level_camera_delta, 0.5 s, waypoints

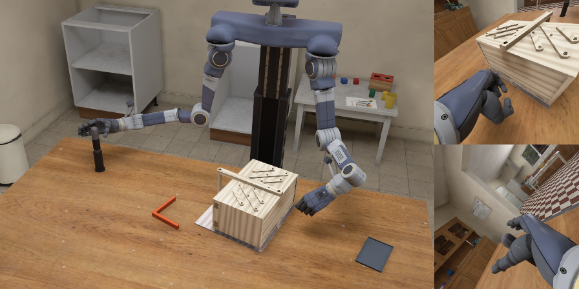R -512 1020 1698, -27 -6 -96, -95 -12 28, 96, tips 15 -12 123, 21 104 125, 4 106 126, -12 107 122, -28 105 102. L 354 1142 1363, -20 91 37, 88 0 48, 4, tips 17 -33 106, 18 -61 108, 6 -43 74, -10 -40 66, -21 -39 59. Base. Camera 1230, 1 53 85, 100 -2 0

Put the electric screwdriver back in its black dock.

R515446552500500500500t500500500i500502500m500500500r500500500l500500500 L500500500500500500499t500500500i500500500m500500500r500500500l500500500 B500500500
